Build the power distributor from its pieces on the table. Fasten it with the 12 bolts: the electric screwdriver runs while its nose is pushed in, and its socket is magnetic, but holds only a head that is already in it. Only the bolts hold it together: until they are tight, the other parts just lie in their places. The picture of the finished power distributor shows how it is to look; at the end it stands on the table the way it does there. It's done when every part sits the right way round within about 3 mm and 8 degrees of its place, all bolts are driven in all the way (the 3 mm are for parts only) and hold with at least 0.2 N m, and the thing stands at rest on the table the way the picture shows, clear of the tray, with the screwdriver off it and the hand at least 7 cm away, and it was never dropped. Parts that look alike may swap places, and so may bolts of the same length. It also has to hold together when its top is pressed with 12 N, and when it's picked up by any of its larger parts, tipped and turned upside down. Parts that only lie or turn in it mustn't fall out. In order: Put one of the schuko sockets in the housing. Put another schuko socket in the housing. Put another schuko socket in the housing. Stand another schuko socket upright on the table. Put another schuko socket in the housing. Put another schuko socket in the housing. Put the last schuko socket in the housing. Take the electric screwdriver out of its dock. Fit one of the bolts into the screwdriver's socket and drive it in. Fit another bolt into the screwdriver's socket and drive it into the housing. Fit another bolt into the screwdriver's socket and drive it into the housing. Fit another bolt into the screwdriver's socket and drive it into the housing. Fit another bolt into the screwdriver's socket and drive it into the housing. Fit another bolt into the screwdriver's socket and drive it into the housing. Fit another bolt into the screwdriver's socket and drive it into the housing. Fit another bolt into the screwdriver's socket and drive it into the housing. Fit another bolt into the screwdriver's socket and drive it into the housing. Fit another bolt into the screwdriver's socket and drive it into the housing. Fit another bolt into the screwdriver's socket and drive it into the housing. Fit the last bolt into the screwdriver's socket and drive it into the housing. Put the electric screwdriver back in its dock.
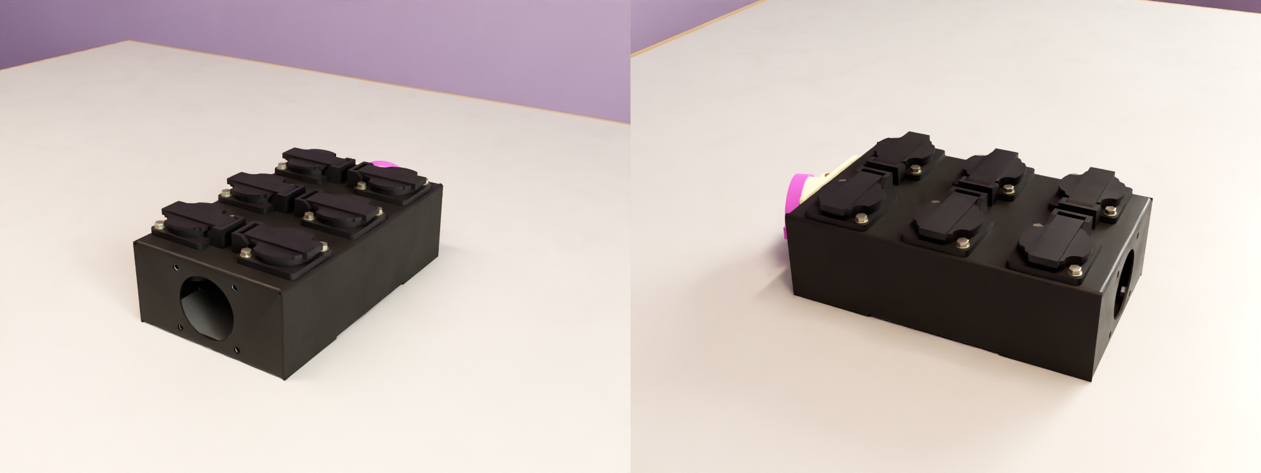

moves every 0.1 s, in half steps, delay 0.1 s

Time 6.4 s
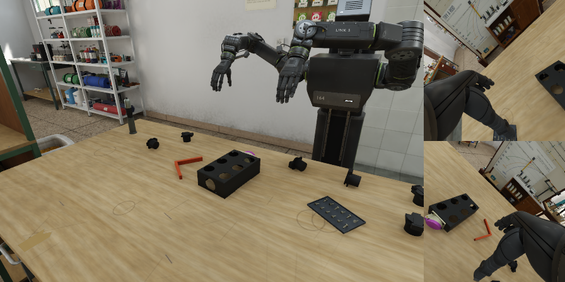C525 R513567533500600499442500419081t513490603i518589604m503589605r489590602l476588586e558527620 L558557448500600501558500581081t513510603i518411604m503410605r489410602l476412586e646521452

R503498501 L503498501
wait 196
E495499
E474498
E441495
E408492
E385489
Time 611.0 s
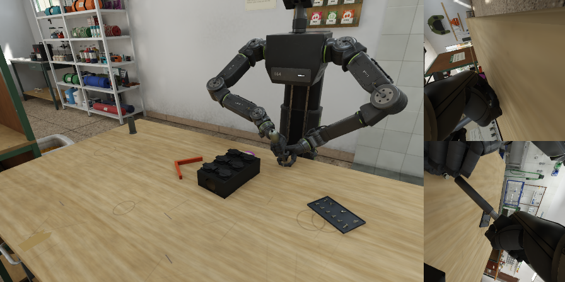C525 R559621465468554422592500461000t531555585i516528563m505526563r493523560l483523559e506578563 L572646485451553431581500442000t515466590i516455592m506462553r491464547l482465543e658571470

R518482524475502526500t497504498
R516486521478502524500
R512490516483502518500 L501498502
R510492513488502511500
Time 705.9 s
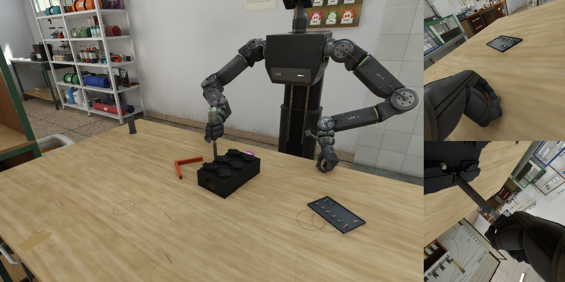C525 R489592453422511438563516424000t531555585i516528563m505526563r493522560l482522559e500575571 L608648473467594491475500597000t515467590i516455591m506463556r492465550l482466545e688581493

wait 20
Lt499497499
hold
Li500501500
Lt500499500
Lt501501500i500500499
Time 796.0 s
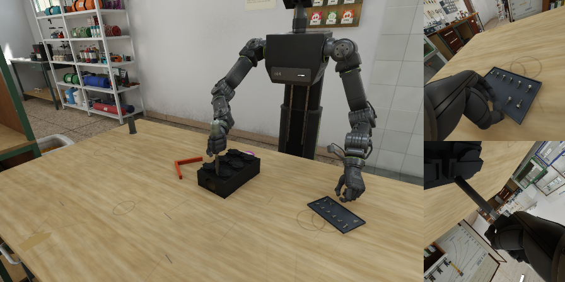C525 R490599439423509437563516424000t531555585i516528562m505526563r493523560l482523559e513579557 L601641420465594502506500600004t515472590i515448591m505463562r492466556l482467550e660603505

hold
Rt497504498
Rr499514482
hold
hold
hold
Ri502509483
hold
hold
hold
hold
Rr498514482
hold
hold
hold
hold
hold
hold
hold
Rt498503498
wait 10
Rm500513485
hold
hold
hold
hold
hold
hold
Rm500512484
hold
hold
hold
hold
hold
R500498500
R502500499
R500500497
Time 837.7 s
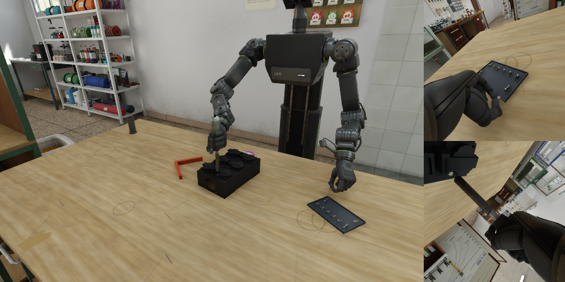C525 R490594439423510437563516424000t530555585i516528562m505526563r493522560l482523559e510577558 L600641436465594499499500600000t515466590i516454591m505463556r491465550l482466546e658609522

L489502606e527504570
L490502604500496500500e534498562
L490502604500496500500e542492553
R501496502t498504497 L489502603
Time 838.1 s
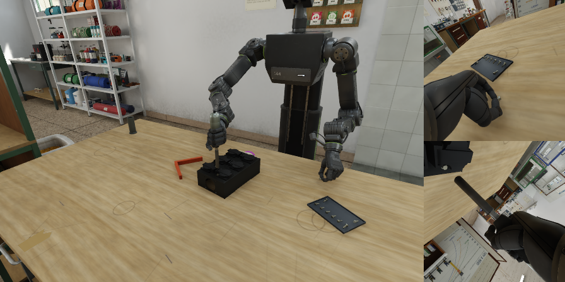C525 R490592439423510437563516424000t531555586i516528562m505526563r493522560l482523559e509575558 L599641453466594498496500600000t515466590i516454591m505463556r491465550l482466546e663609534

L490504600501496502500e529492556
L489504603e529490553
L490504604501496502500e533486548
L491504599e533484541
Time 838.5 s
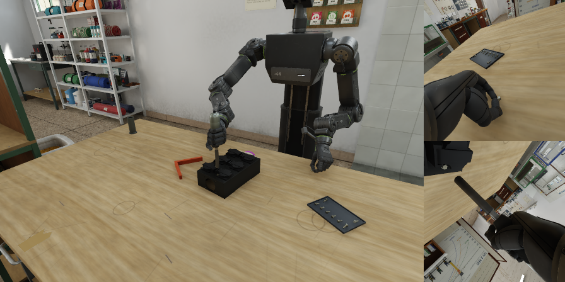C525 R490592439423510437563516424000t531555585i516528562m505526563r493522560l482523559e509575557 L597642470465594498494500600000t515466590i516454591m505463556r491465550l482466546e669607544

L493506588500498500500
L495514564500498500500e511490532
L497522537
L499522516
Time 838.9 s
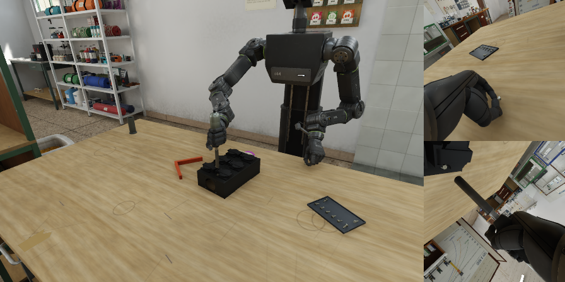C525 R490592439423510437563516424000t531555585i516528562m505526563r493522560l482523559e509575557 L596645482465594497492500600000t515466590i516454591m505463556r491465550l482466546e672605550

hold
hold
hold
hold
hold
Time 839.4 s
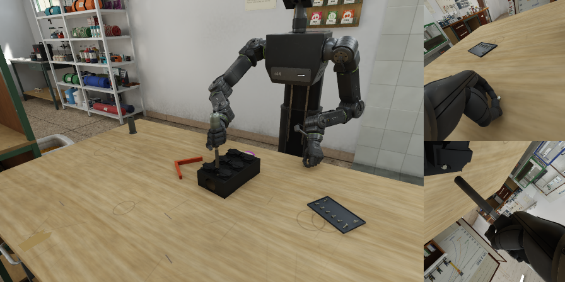C525 R490592439423510437563516424000t531555585i516528562m505526563r493522560l482523559e509575557 L595646482465594497492500600000t515466590i516454591m505463556r491465550l482466546e672605550

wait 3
L501500502
L501504502
Rr499514483 L501508502
L501510502
Rt498503498l500510478 L501508502
L501506502
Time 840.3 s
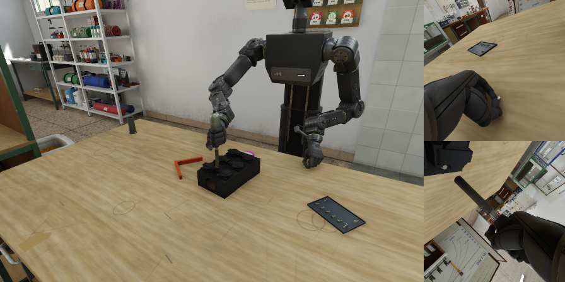C525 R490592439423510437563516424000t531555585i516528562m505526563r493523560l482523559e509575557 L595647482465594497492500600000t515466590i516454591m505463556r491465550l482466546e672605550

L501506502i500502500
Ri503509483 L501506502
L501498502
Rr498514483 L501498502
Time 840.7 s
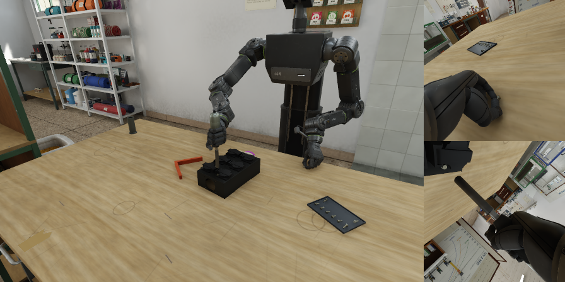C525 R490592439423510437563516424000t531555585i517528562m505526563r493523560l483522559e509575557 L596648482465594497492500600000t515466589i516454591m505463556r491465550l482466546e672605551

Ri502509483m500512484
hold
hold
Rl499511479
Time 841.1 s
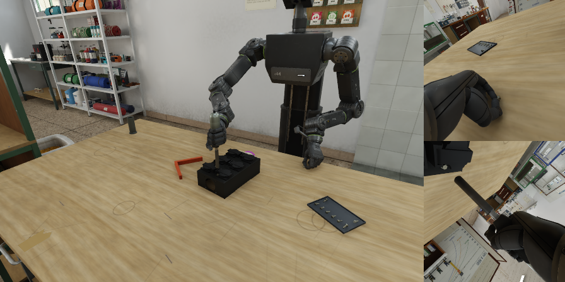C525 R490592439423510437563516424000t531555585i517528562m505526563r493523560l483522559e509575557 L596648482465594497492500600000t515466590i516454591m505463556r491465550l482466546e672605551

hold
hold
Rt497503499
hold
hold
Rr498514482
Ri501509483
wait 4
Ri502509483
Lt501499500
hold
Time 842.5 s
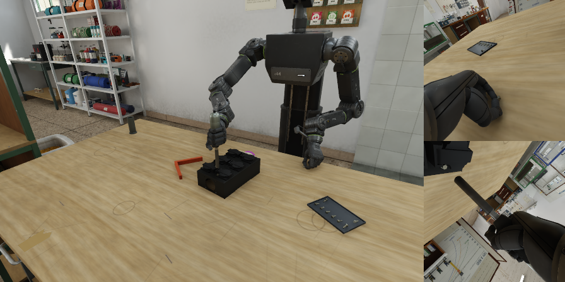C525 R490592439423510437563516424000t530555586i516528562m505526563r493522560l483522559e509575557 L596648482465594497492500600000t515466590i516454591m505463556r491465550l482466546e672605551

hold
hold
hold
hold
Li500502498
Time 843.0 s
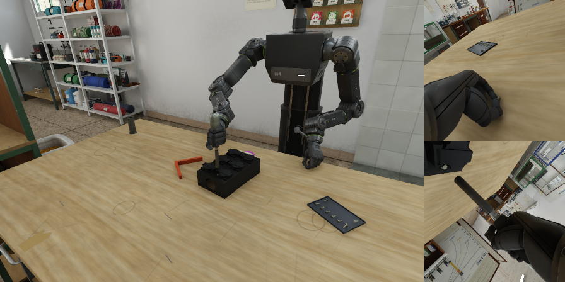C525 R490592439423510437563516424000t531555586i516528562m505526563r493522560l483522559e509575557 L596648482465594497492500600000t516466590i516454591m505463556r491465550l482466546e672605551

hold
Li500502499
hold
hold
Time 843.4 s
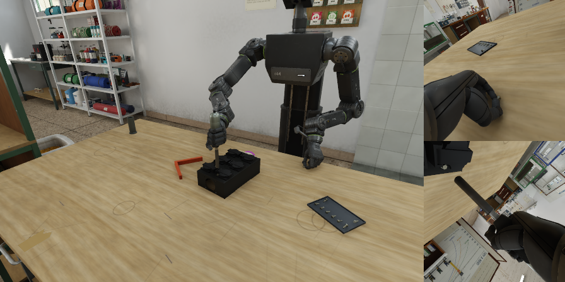C525 R490592439423510437563516424000t531555586i516528562m505526563r493522560l483522559e509575557 L596648482465594497492500600000t516466590i516454591m505463556r491465550l482466546e672605551

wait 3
Li500501499
Rt498503498 Lt500499500i500501500
Lt500501500i500499500
Lt500502500i500498500
Lt500503500
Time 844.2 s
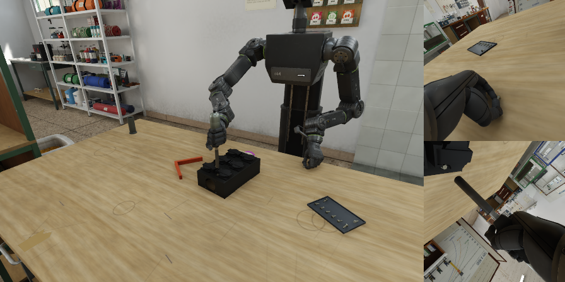C525 R490592439423510437563516424000t531555585i516528562m505526563r493522560l483522559e509575557 L596648482465594497492500600000t516467590i516454591m505463556r491465550l482466546e672605551

Lt500502500
Lt499504500i499496500m500500502r500500502l500500501
Lm500501503r500502503
Lm500501503l500500501
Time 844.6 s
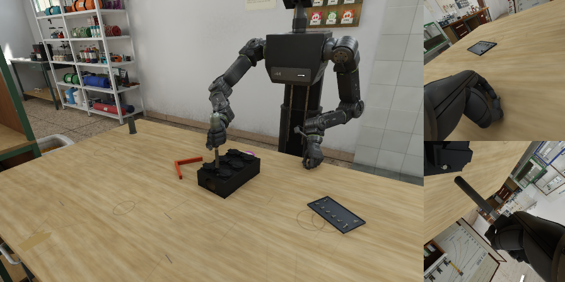C525 R490592439423510437563516424000t531555585i516528562m505526563r493522560l483522559e509575557 L596648482465594497492500600001t515470590i515451591m505463557r492465551l482466546e672605551

Lm500501503r500501503l500500501
Rr499514482 Lt500501501m500500502l500500501
Rl499510480 Lm500500502l500500501
L501496502r500499501l500501502
L501494502
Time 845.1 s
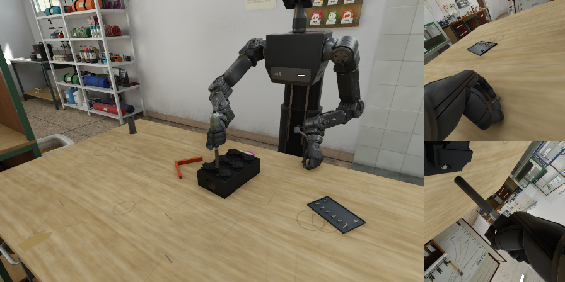C525 R490592439423510437563516424000t531555585i516528562m505526563r493523560l482522559e509575557 L596648482465594497492500600004t515473591i515448591m505464561r492466555l482467549e672605551

L501486502m500499501r500500501
L500474500500502500500
L500468500500514497500
L499474498499536496500
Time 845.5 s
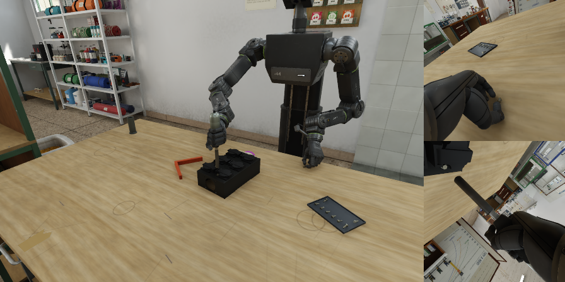C525 R490592439423510437563516424000t531555585i516528562m505526563r493523560l482522559e509575557 L596645482466594498494500600004t515473591i515448591m505463562r492466556l482467550e672605550

L497484500499556496500
L496492498499572496500
L496494498498580494500e577454366
L496496498498584494500
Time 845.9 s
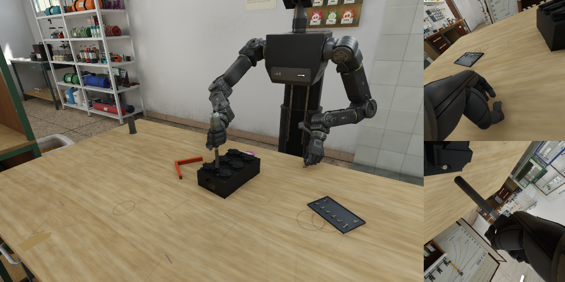C525 R490592439423510437563516424000t531555585i516528562m505526563r493523560l482522559e509575557 L595643482470595509531500595004t515473591i515448591m505463562r492466556l482467550e683601534

L496496498496586495500
L496496498496586495500
Rr498514482l500511479 L496496498495586496500
L496496498494584495500
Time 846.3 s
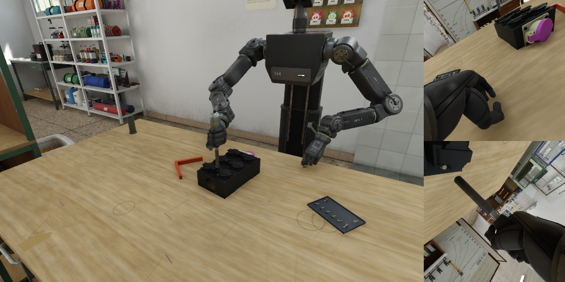C525 R490592439423510437563516424000t531555585i516528562m505526563r493523560l483523559e509575557 L594643482483597520577501564004t515473591i515448591m505463562r492466556l482467550e691590510

Rt498504498 L496494498495584496500
Ri503509483m499512484 L496494498495584496500
L498494497493584498500
L496494498494584499500
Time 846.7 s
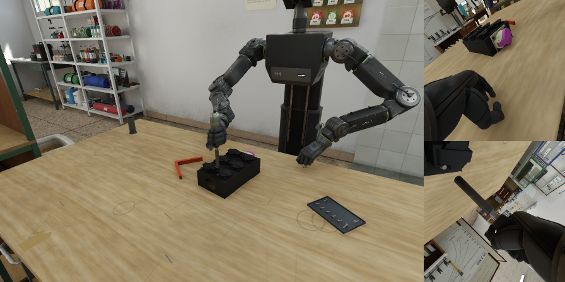C525 R490592439423510437563516424000t531555585i517528562m504526563r493522560l483523559e509575557 L593642482494598521596500526004t515473591i515448591m505463562r492466556l482467550e689579492

Ri502509483 L496494498493584500500
L494494499494586502500
Rm500512484 L494494502492586503500
L492494503494586505500
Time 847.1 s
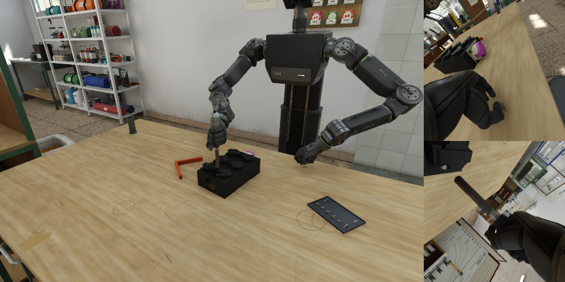C525 R490592439423510437563516424000t531555585i517528562m504526563r493522560l483523559e509575557 L593642481504598518597500478004t515473591i515448591m505463562r492466556l482467550e682577485

L492494503492586503500
Rl499510480 L492494503494584502500
L494494505494584502500
L495494504495584504500e434494465
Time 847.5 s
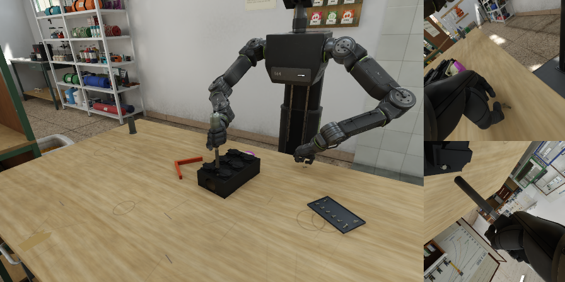C525 R490592439423510437563516424000t531555585i517528562m504526563r493522560l482523559e509575557 L592641482509599511575501434004t515473591i515448591m505463562r492466556l482467550e672580481

L495496504495584506500e432476456
L497496502495584506500e430464450
L498496501496576505500e434462455
L500496503498562504500e445468463
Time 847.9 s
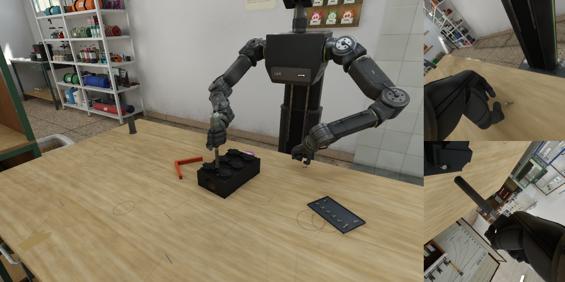C525 R490592439423510437563516424000t531555585i517528562m504526563r493522560l482523559e509575558 L591641482508600504535501406004t515473591i515448591m505463562r492466556l482467550e662575474

L500496503498544504500
Ri501509483 L500498503498524501500e472482483
L498500501
L500502500e486486491
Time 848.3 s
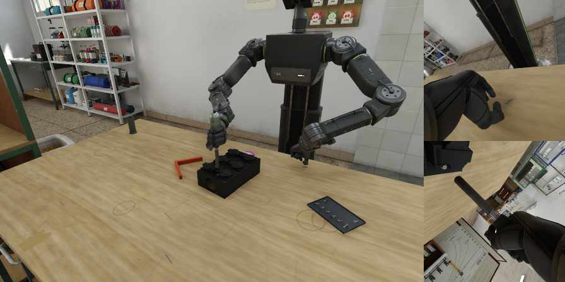C525 R490592439423510437563516424000t531555585i516528562m504526563r493522560l482523559e509575558 L591641482507600502516500401004t515473591i515448591m505463562r492466556l482467550e657571470

Rt498503499m500512484
L501502502
Ri502509483
hold
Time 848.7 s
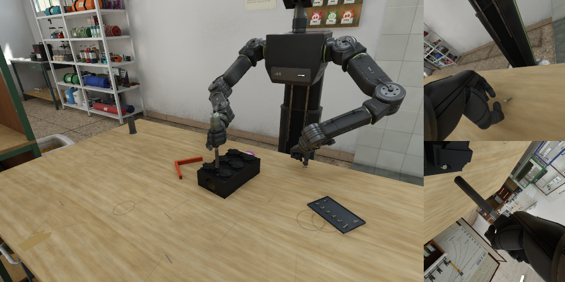C525 R490592439423510437563516424000t531555585i516528562m505526563r493522560l483523559e509575558 L591641481507600501517500401004t515473591i515448591m505463562r492466556l482467550e656570470

hold
Rt498504498
hold
hold
hold
Rt498504497
hold
hold
Rl499510479
hold
hold
hold
hold
Rl500511479
hold
hold
Rt497503498
hold
hold
hold
Rt498503499
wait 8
Rl499510479
hold
hold
hold
hold
hold
L502502503
L505504504500498500500e499494496
L508508504500496500500
L510510503e501488494
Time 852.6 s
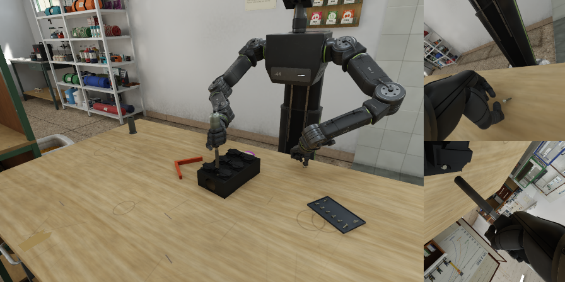C525 R490592439423510437563516424000t531555585i516528562m505526563r493522560l482522559e509575558 L592642482507600502518500402004t515473591i515448591m505463562r492466556l482467550e656570469

L510510503500494500500
L510510503
L508510504500494500500
L509510506
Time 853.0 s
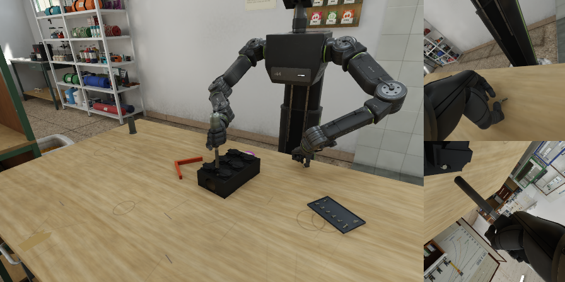C525 R490592439423510437563516424000t531555585i516528562m505526563r493522560l482522559e509575558 L593644482508600502521500402004t515473591i515448591m505463562r492466556l482467550e657569469

L511510504498496501500
L510510503498496501500
L507508502
L504508502500498500500
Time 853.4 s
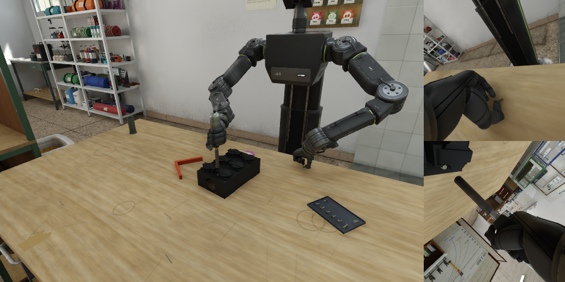C525 R490592439423510437563516424000t531555585i516528562m505526563r493522560l482522559e509575558 L594646482507600502523500403004t515473591i515448591m505463562r492466556l482467550e659570470

Rt498504498 L502508503
L500508503
L500508503
L500508503
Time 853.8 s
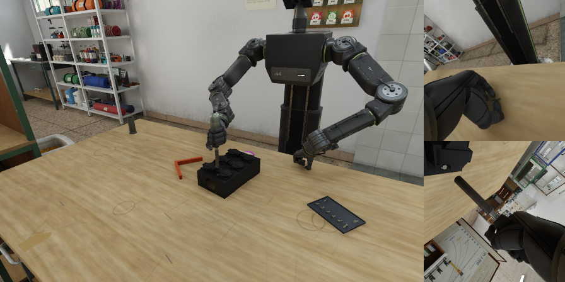C525 R490592439423510437563516424000t531555586i516528562m505526563r493522560l482522559e509575558 L595648482507600502523500403004t515473591i515448591m505463562r492466556l482467550e658570470

L502508503
L500498503
hold
Li500500501
L501498502
hold
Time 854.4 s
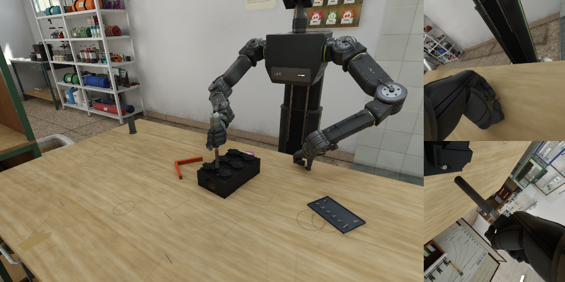C525 R490592439423510437563516424000t531555586i516528562m505526563r493522560l483523559e509575558 L595648482507600502523500403004t515473591i515448592m505463562r492466556l482467550e658570470

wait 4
Rl500511479
hold
hold
Li500501500
Li500501499
hold
hold
hold
Li500500501
hold
Rl499510479
hold
hold
Li500499500
hold
Lt500499500i500501500
L501498504t500499499i500502499
L501500504t500496498i500505498m500500498r500500498l501500499
Lt500494497i501506497m500500497l501500498
Lr500500497
